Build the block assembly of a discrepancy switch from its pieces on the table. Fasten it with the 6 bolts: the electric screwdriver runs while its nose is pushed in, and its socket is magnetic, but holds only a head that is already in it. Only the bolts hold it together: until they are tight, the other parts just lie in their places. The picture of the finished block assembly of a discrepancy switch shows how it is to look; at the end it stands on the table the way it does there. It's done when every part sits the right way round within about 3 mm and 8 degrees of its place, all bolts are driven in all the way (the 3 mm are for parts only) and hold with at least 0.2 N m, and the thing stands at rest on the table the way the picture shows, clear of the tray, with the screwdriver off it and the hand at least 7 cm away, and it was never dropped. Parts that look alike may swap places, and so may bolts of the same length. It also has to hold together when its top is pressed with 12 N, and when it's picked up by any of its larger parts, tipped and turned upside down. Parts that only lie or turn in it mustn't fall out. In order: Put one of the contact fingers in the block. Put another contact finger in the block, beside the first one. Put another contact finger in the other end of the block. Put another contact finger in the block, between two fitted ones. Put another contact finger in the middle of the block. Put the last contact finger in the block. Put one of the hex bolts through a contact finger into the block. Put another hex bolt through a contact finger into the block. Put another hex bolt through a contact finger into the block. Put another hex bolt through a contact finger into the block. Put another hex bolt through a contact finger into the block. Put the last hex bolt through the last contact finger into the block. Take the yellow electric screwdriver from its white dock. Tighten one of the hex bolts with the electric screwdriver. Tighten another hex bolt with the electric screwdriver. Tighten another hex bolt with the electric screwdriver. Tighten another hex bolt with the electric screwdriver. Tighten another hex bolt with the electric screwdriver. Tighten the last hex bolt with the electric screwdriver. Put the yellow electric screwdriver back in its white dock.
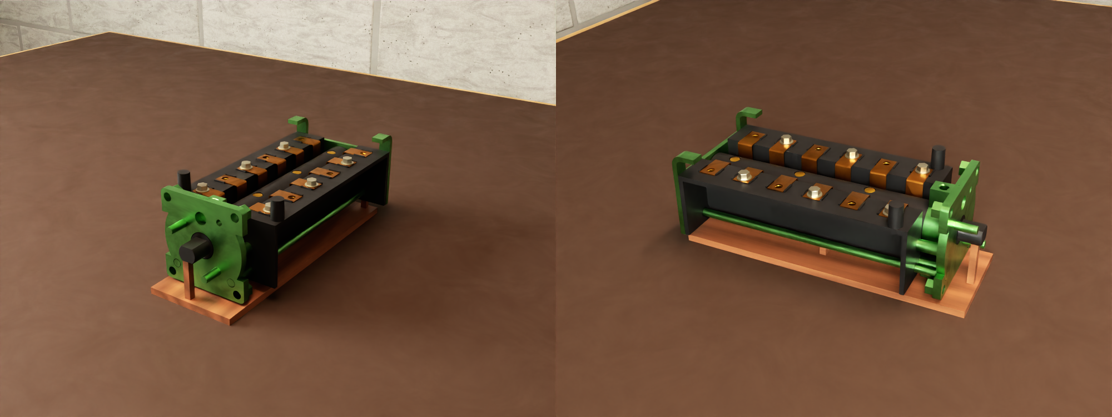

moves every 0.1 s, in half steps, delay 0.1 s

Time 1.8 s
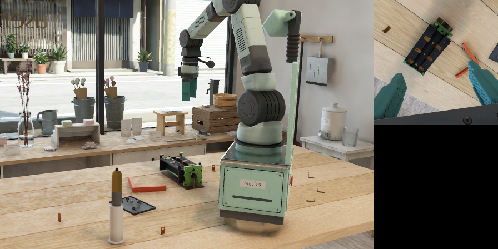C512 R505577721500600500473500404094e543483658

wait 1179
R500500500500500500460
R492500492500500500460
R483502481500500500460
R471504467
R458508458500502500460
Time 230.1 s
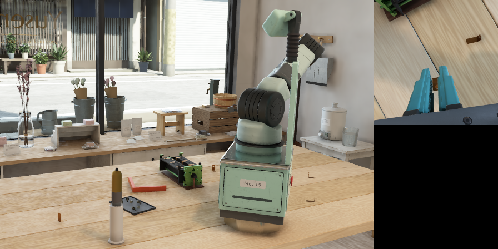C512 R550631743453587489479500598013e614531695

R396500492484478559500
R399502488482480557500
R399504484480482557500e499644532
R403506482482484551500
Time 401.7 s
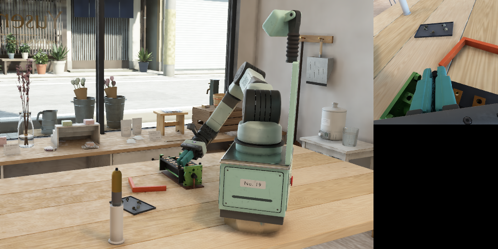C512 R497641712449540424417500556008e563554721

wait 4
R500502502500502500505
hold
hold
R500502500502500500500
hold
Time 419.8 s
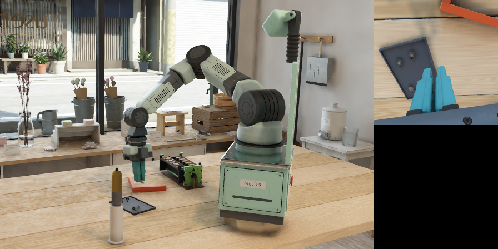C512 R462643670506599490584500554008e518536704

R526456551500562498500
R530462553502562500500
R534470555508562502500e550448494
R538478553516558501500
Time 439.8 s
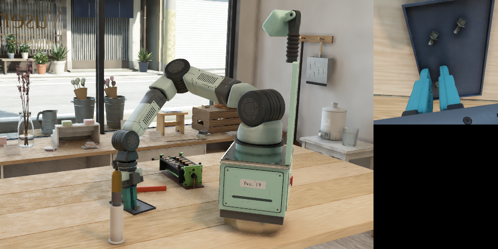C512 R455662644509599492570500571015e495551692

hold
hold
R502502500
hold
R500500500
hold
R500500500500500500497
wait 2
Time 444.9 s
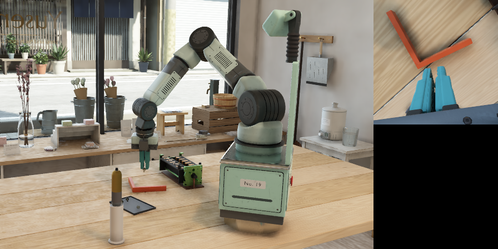C512 R466639692503597522599500487008e514519692

R532490559545544486500
R534490557545544482500
R538490555543544480500
R540492554543544476500e449544486
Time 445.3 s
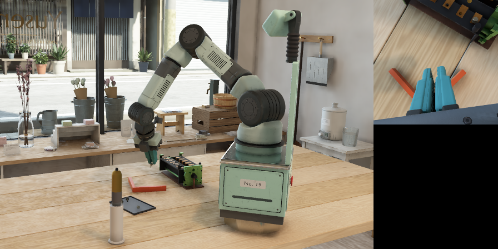C512 R473637705525584549589500455008e504522685

R542492554541544470500
R544492552537542467500
R544492550535538467500
R548494552531532469500
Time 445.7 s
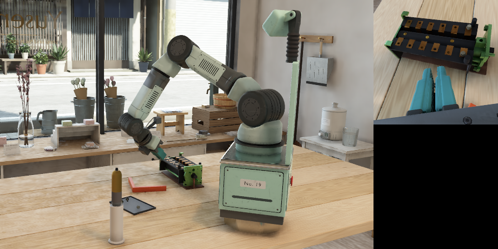C512 R482634717557559557571500429008e495535684

R548494552523524473500
R542502544513514481500e499538520
R531510535506506492500
R519518519
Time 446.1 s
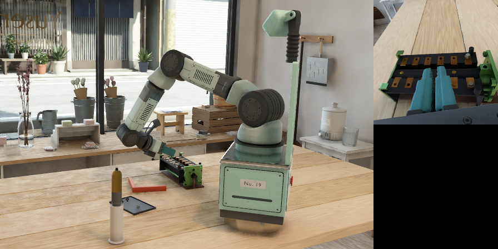C512 R492634727574540554559500419008e493543687

R506520506502500498500
R500514500
R498506500500500500500
hold
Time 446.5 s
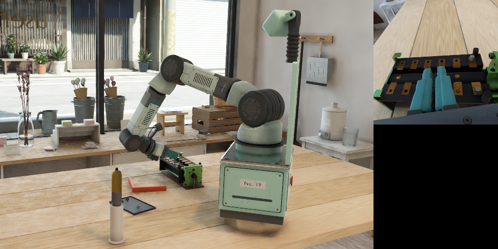C512 R493638729575539554558500419008e493546687

hold
hold
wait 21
R502504500
R502508500
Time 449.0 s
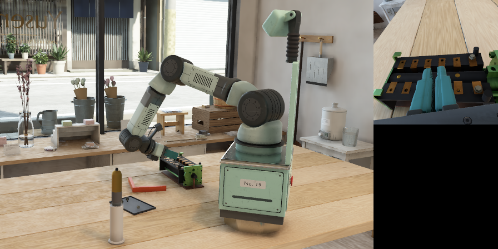C512 R493638729575539554558500419008e493546687

R502508500
R500504500
R500504500
R500506502
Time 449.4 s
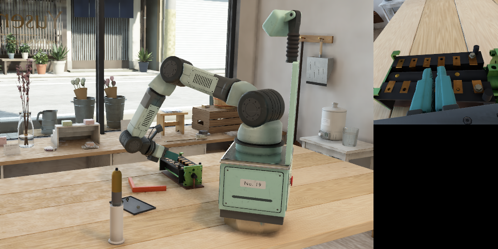C512 R493639729575539554558500419008e492547687

R500508500
R500508500
R500506500
R500506500
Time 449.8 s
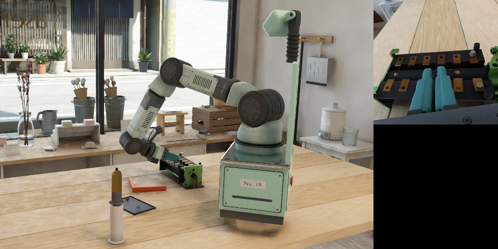C512 R493641729575539554558500419008e492549688

hold
R500504500
hold
R500500500
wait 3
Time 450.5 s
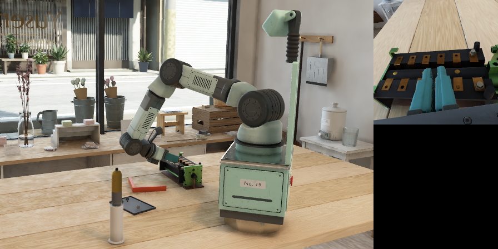C512 R493641729575539554558500419008e492549688

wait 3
R498500500
R498502498
hold
R500504498
R502504498498500502500
R502504500
R500504502
hold
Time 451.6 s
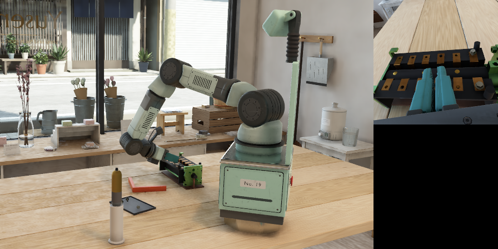C512 R493641729574540554558500419008e492549688

R498502502
R498502500
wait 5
R498502500500500500505
hold
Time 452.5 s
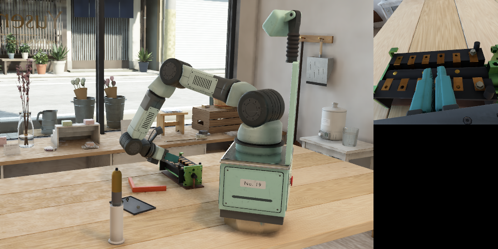C512 R493641729575540553558500419008e492549688

hold
hold
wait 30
R500496498500500500511
R494484494
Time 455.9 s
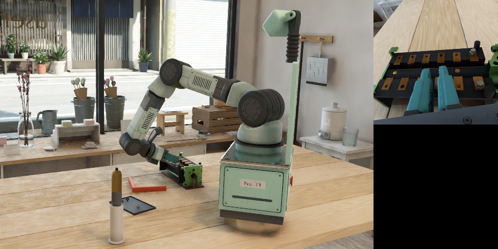C512 R493642729575540553558500419013e492549688

R483478483498502504500
R469484465494508508500
R458494450491516516500
R454500440483530529500
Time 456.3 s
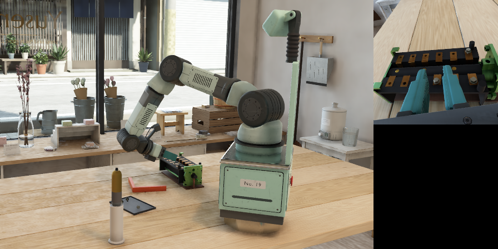C512 R488638724575544549555500416024e491545685

R457504436480540539500
R464506439484546541500e533478529
R470508441488548541500
R472510441490550542500
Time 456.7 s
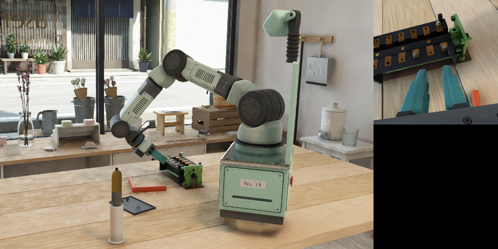C512 R479639710569569521528501404024e497540690

R474508439494550542500
R473508433498552542500
R473508431502550542500
R475508433506550542500
